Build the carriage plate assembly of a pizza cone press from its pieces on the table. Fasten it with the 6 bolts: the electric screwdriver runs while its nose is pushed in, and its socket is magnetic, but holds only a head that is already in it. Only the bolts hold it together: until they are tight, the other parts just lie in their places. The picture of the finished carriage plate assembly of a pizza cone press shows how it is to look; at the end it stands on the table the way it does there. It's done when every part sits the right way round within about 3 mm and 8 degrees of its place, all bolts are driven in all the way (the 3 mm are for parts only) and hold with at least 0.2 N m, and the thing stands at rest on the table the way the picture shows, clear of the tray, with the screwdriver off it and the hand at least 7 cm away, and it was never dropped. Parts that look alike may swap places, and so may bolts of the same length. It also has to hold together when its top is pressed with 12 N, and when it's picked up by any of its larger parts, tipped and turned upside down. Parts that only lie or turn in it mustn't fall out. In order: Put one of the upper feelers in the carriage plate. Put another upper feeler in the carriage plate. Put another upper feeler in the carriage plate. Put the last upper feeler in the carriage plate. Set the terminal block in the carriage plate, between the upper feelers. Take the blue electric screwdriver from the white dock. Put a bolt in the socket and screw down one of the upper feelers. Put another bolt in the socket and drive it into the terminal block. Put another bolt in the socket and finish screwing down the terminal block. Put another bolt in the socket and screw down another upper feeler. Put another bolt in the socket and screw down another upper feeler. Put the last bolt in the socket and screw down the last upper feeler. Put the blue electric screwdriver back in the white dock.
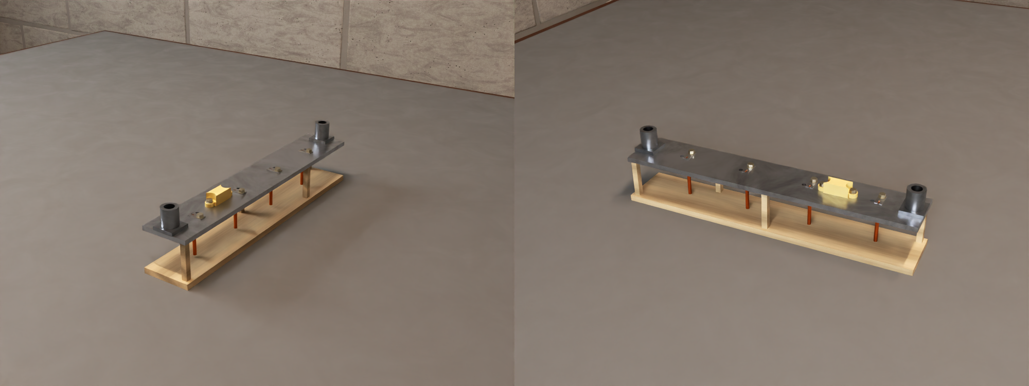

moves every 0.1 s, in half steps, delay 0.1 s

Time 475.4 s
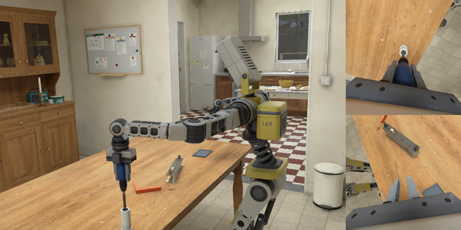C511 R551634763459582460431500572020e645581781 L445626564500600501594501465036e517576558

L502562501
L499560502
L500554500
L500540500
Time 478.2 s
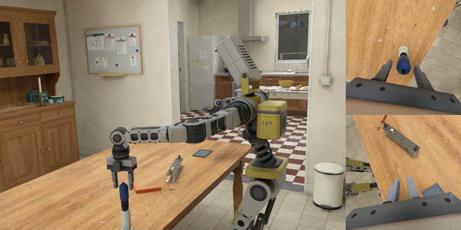C511 R551634763459582460431500572020e645580781 L445635564500600501594500465058e517577558

L501448498
L501468498
L500486500
hold
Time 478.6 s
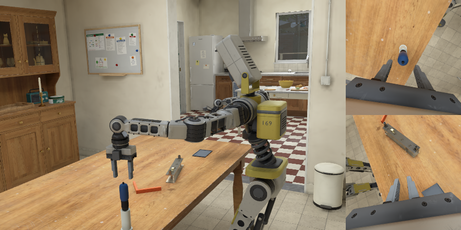C511 R551634763459582460431500572020e645580781 L446623564500600501594500465058e517575558

hold
hold
L500500500
hold
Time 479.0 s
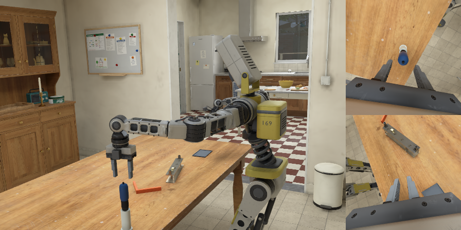C511 R551634763459582460431500572020e645580781 L446623564500600501594500465058e517575558

hold
hold
hold
hold
